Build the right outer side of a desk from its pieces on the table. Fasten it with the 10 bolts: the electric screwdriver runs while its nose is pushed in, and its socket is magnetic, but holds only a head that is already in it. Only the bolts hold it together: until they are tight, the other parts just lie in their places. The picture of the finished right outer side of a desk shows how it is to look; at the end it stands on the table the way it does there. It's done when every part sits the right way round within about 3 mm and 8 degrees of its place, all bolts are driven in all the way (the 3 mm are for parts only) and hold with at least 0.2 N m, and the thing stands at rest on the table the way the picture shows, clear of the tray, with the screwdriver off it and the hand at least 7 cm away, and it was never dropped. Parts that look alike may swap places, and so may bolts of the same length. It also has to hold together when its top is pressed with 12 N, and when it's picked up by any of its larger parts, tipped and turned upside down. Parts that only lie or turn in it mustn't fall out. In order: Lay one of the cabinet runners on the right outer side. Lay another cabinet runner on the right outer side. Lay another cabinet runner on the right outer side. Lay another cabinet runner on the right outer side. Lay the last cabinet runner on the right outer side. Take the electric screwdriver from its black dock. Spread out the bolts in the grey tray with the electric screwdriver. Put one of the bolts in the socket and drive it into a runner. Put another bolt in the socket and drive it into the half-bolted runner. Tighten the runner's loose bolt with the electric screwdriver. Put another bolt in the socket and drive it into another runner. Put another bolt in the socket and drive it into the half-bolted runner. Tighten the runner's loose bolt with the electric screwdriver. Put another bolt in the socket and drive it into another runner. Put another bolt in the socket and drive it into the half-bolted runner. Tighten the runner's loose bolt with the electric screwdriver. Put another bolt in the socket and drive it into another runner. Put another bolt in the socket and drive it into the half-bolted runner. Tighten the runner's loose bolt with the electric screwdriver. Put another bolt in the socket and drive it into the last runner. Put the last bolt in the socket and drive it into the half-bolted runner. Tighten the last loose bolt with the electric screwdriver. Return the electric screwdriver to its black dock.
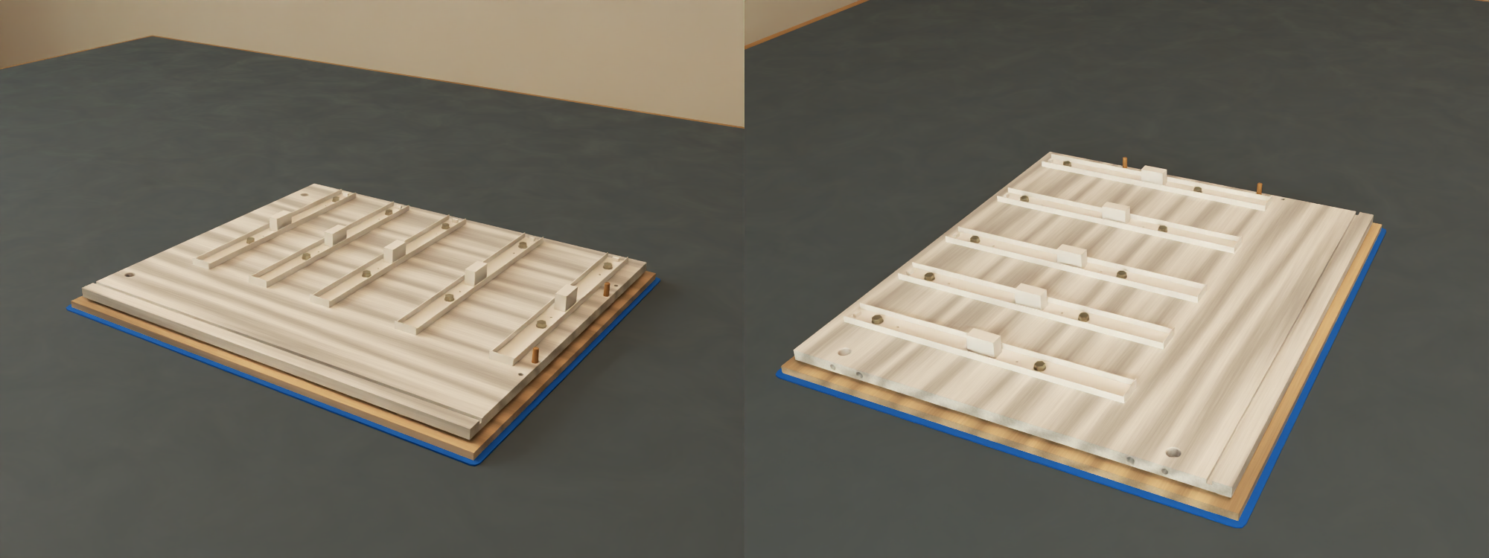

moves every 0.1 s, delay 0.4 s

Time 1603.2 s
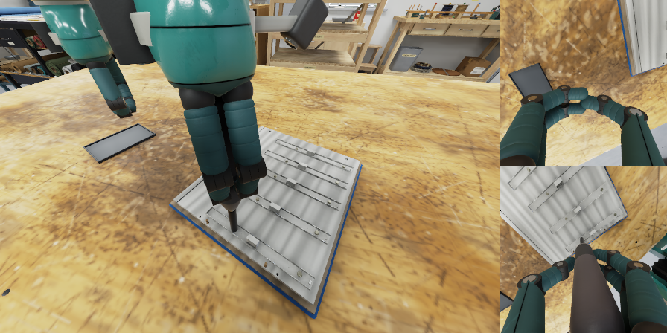C545 R492532280502600495538494408021t500482643i512521645m488518646e561449276 L442538322500600500554500416000t500504629i512498629m488496630e379476282 E515545

R500502500
R500501500
R500500500
R500500500
R500500500
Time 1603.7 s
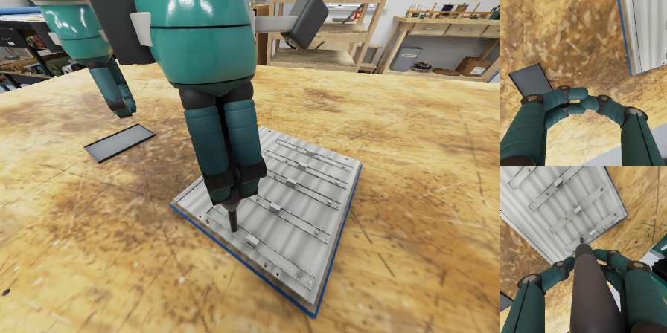C545 R492532280502600495538494408021t500482643i512521645m488518646e561449276 L442538322500600500554500416000t500504629i512498629m488496630e379476282 E515545

hold
hold
hold
hold
hold
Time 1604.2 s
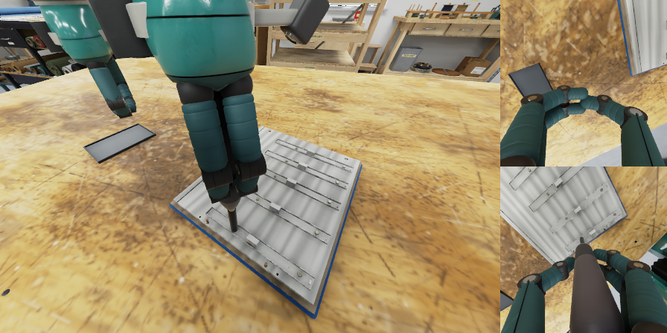C545 R492531280502600495538494408021t500482643i512521645m488518646e561449276 L442538322500600500554500416000t500504629i512498629m488496630e379476282 E515545

hold
hold
L500500500
hold
hold
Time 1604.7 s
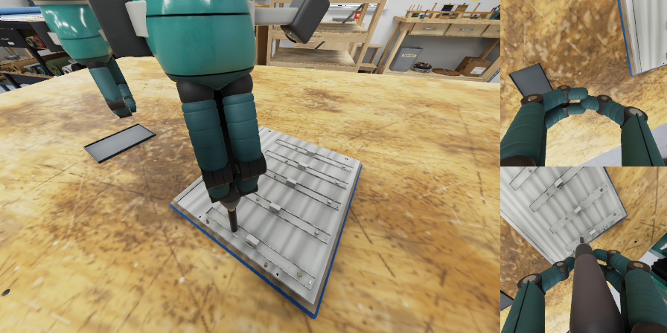C545 R492531280502600495538494408021t500482643i512521645m488518646e561449276 L442538322500600500554500416000t500504629i512498629m488496630e379476282 E515545

hold
hold
hold
hold
hold
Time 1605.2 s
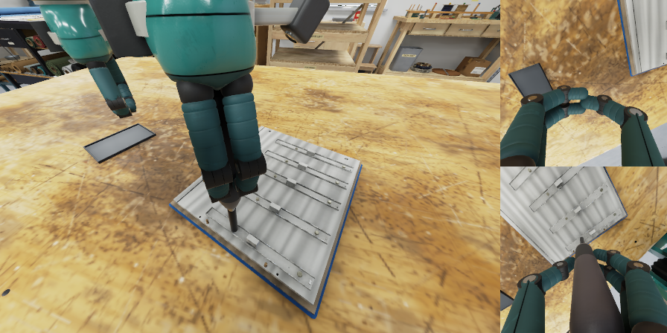C545 R492531280502600495538494408021t500482643i512521645m488518646e561449276 L442538322500600500554500416000t500504629i512498629m488496630e379476282 E515545

hold
hold
hold
hold
hold
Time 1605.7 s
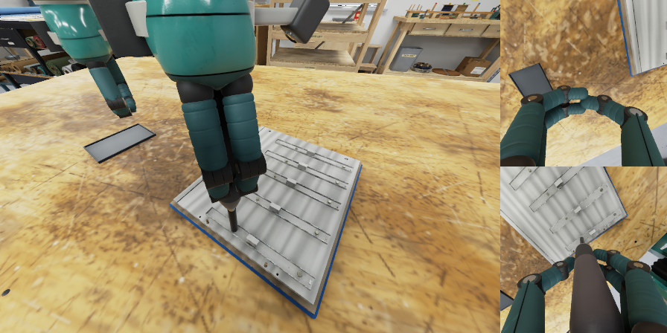C545 R492531280502600495538494408021t500482643i512521645m488518646e561449276 L442538322500600500554500416000t500504629i512498629m488496630e379476282 E515545

hold
hold
hold
hold
hold
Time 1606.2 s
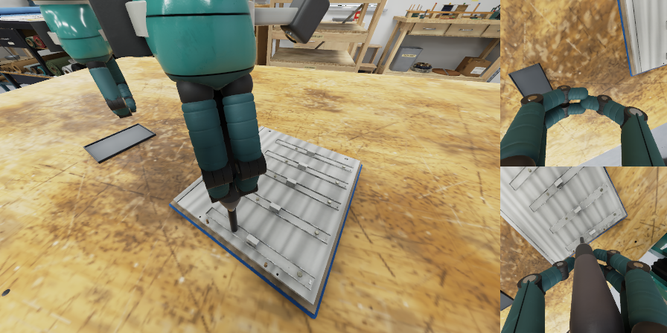C545 R492531280502600495538494408021t500482643i512521645m488518646e561449276 L442538322500600500554500416000t500504629i512498629m488496630e379476282 E515545

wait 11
R500500500
R500498500m500485494
R500492500
R502485499
R508482495
R517488488
R527495482
R535499476
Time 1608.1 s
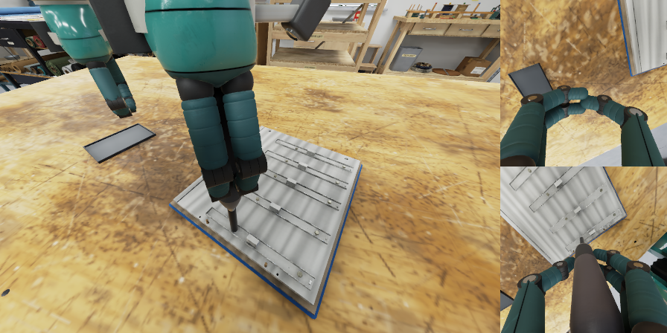C545 R492530280502600495539494408021t500482643i512521646m488518646e561448276 L442538322500600500554500416000t500504629i512498629m488496630e379476282 E515545

R537500474
R534501476m500486495e530493488
R526503482
R515505489
R507506495
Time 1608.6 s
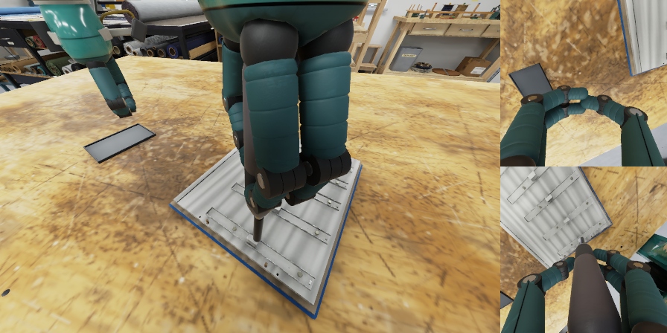C545 R503525273502600495539495408021t500481643i512521646m488518645e573443273 L442538322500600500554500416000t500504629i512498629m488496630e379476282 E515545

R503506498
R501505500
hold
R499500500
hold
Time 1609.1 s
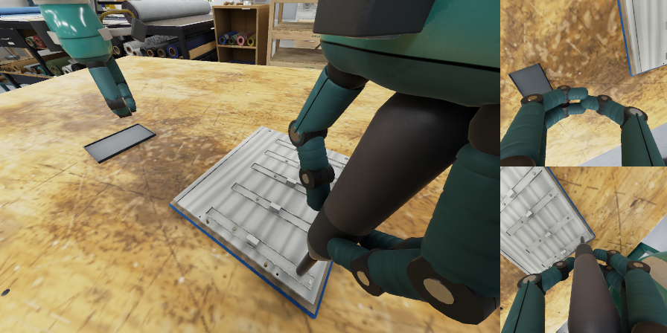C545 R515528265502600495539495408021t500481643i512521646m488518646e583442269 L442538322500600500554500416000t500504629i512498629m488496630e379476282 E515545

hold
hold
hold
hold
hold
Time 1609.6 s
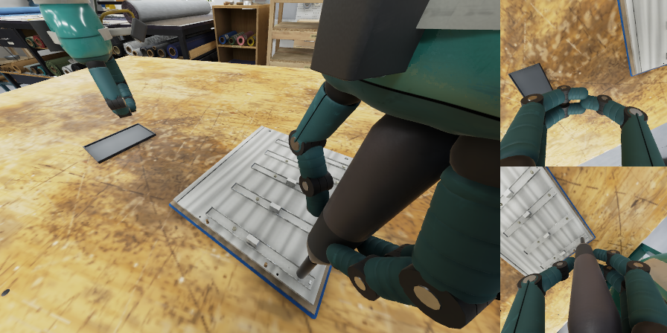C545 R515529265502600495539494408021t500481643i512521646m488518646e583444269 L442538322500600500554500416000t500504629i512498629m488496630e379476282 E515545

hold
hold
hold
hold
hold
hold
hold
hold
hold
hold
hold
hold
hold
hold
hold
hold
hold
hold
hold
hold
Rt500523489
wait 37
R500500500
R500501500
R500501500
R500501500
R500501500
R500501500
R500502500
R501503500
R501504499
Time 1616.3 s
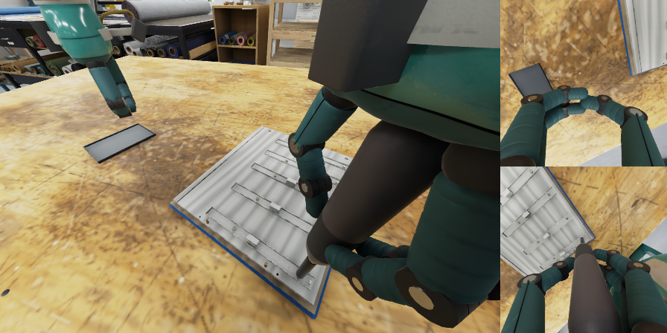C545 R515530265502600495539494408021t500482643i512521646m488518646e583444270 L442538322500600500554500416000t500504629i512498629m488496630e379476282 E515545

R500505499
R500507499
R501507499
hold
R501503500
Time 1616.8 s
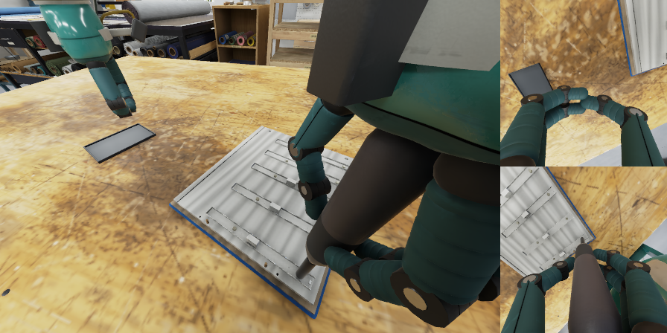C545 R515531265502600495538494408021t500482643i512521645m488518645e583445270 L442538322500600500554500416000t500504629i512498629m488496630e379476282 E515545

hold
R501503500
hold
hold
hold
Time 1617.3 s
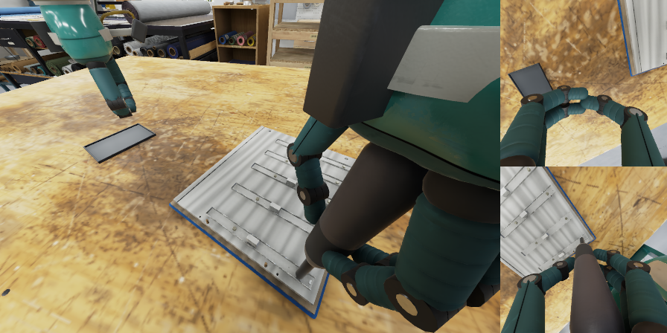C545 R515532265502600495539495408021t500482643i512521645m488518645e583446270 L442538322500600500554500416000t500504629i512498629m488496630e379476282 E515545

R501504500
hold
hold
hold
hold
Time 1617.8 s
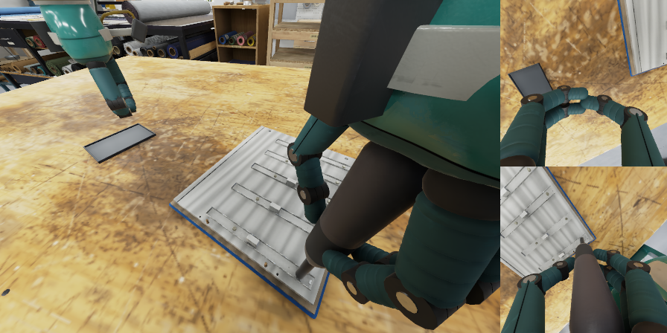C545 R515532265502600495539494408021t500482643i512521645m488518645e583446270 L442538322500600500554500416000t500504629i512498629m488496630e379476282 E515545

hold
hold
R501501500
R501500500
R501499500
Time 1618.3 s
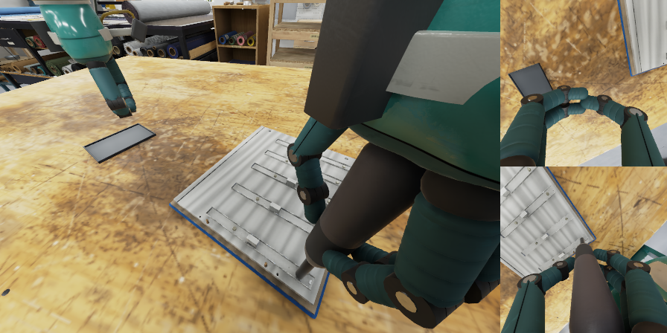C545 R515532265502600495539494408021t500482643i512521645m488518646e583446270 L442538322500600500554500416000t500504629i512498629m488496630e379476282 E515545

hold
R500500500
hold
hold
hold
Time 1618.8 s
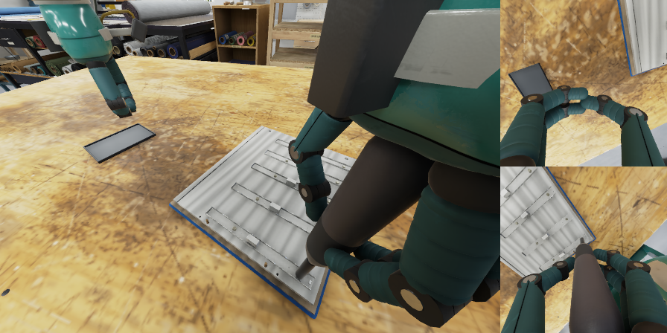C545 R515531265502600495539494408021t500482643i512521645m488518646e584445270 L442538322500600500554500416000t500504629i512498629m488496630e379476282 E515545

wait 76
R500498500
R500492499
R500480499
R502468499
R508466499500501500500
R517469500500503500500e519477483
R532478501500506499500
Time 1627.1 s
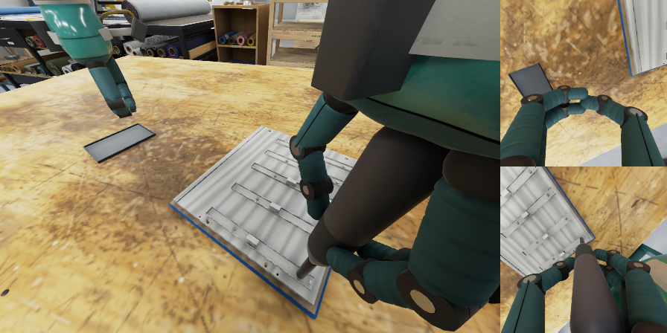C545 R515529265502600495539494408021t500482643i512521646m488518646e584445270 L442538322500600500554500416000t500504629i512498629m488496630e379476282 E515545

R544487503500508500500
R551494503500508500500
R553497504500509500500
R553497505500509499500e538500457
R554496505500509499500
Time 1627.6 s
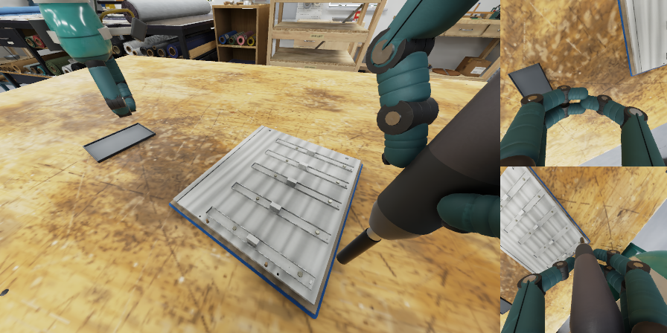C545 R526513267502600495531495405021t500482643i512521646m488518646e593432262 L444536325500600500552500415000t500504629i512498629m488496630e380474286 E515545

R553496504500509500500
R553497502499509500500
R552495501500509499500
R550494501500509499500e515499460
R550494502500509499500
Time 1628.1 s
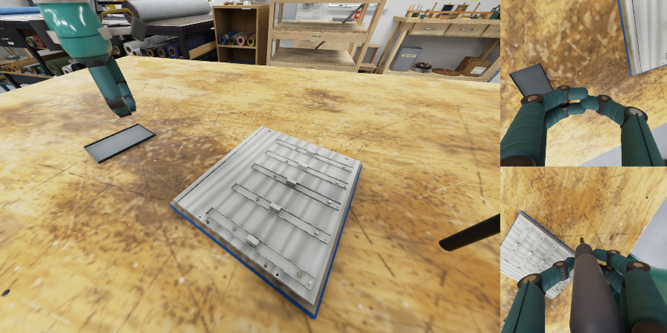C545 R554513268501600495517495402021t500482643i512521646m488518646e616435239 L442538322500600500554500416000t500504629i512498629m488496630e379476281 E515545

R550494503500509499500
R552492503500509499500
R553493502500509500500
R552494502500509500500
R553496502500509499500t500522490e501499482
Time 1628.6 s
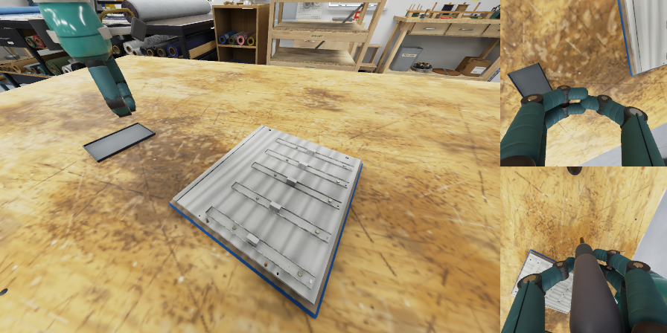C545 R582508269500600495498495400021t500482643i512521646m488518646e626433216 L444536325500600500552500415000t500504629i512498629m488496630e380474286 E515545

R552496502500509499500i500476489
R551495503500509499500
R546498502499508499500
R540494503500507499500
R527494502500505499500i500476490m500487495
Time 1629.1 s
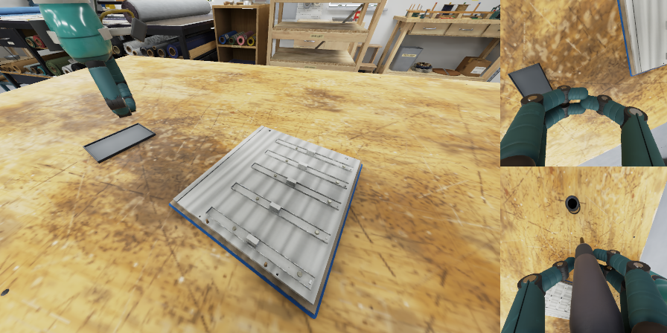C545 R610507271499600495483495402020t500482643i512521646m488518646e629437203 L442537322500600501554500416000t500504629i512498629m488496630e379476282 E515545

R514497501500503499500t500523489
R505498500
hold
R500499500
hold
